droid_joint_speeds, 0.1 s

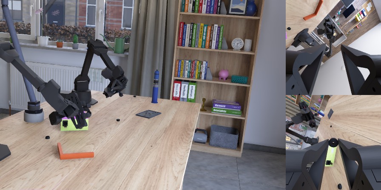R joints 14 6 127 89 60 -72, 387 -208 904, 13 93 -35, 51 -37 -78, 19. L joints 34 23 103 111 63 4, 401 32 964, -1 -100 0, 71 -1 71, 32. Camera 897 -1465 1298, -21 95 -22, 97 23 7

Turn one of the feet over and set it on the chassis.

[0.51, 0.34, -0.43, 0.51, 0.08, -0.26, 0.77, 0.00, 0.00, 0.00, 0.00, 0.00, 0.00, 0.51]
